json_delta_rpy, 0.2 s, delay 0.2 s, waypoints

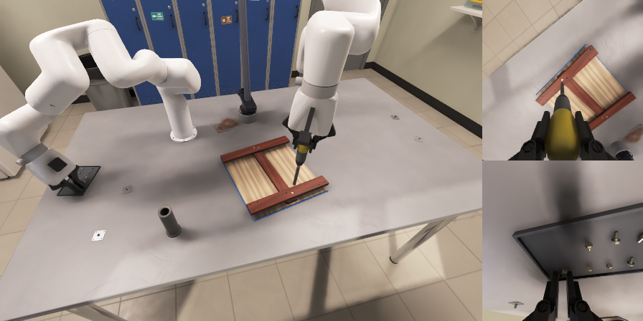R 310 -725 32, 19 38 -91, -89 45 0, 11. L 526 31 267, -1 -1 -100, -56 -83 1, 34. Camera 940 -231 658, -69 14 -71, 22 98 -2

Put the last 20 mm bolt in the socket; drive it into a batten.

{"right": {"position": {"x": 0.3, "y": 1.0, "z": -1.3}, "rotation": {"roll": 0.2, "pitch": 0.1, "yaw": 0.1}, "grip": 0.00}, "left": {"position": {"x": -0.1, "y": -0.4, "z": 0.3}, "rotation": {"roll": -0.1, "pitch": 0.0, "yaw": 0.1}, "grip": 0.00}}
